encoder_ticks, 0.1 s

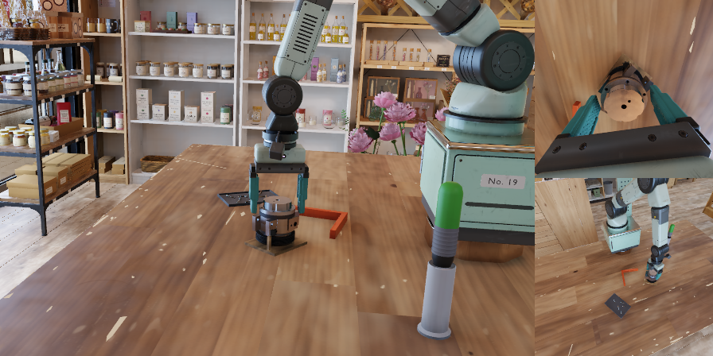R joints -17 46 -2 117 4 17 90, 405 81 83, 0 0 -100, 98 21 0, 84. Camera 312 1167 430, 10 -96 -26, -99 -11 3
1858,2576,2030,3377,2092,2239,3067,84

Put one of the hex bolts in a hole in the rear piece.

1857,2557,2028,3383,2092,2252,3066,84
